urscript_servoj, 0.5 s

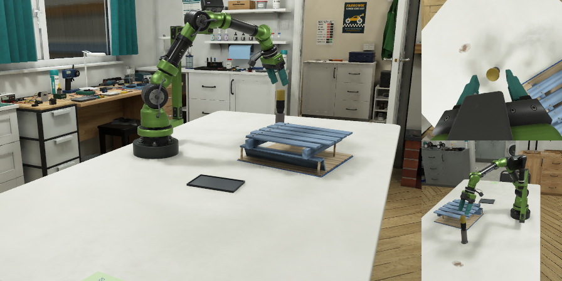R joints -43 27 16 78 -23 58 -11, 331 461 238, 24 37 -90, 82 -57 -2, 62. Camera 847 -1303 430, -42 88 -24, 90 43 0
servoj([-0.7510, 0.4711, 0.2708, 1.3539, -0.4046, 1.0138, -0.1989])
rq_move(88)

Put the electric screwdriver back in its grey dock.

halt
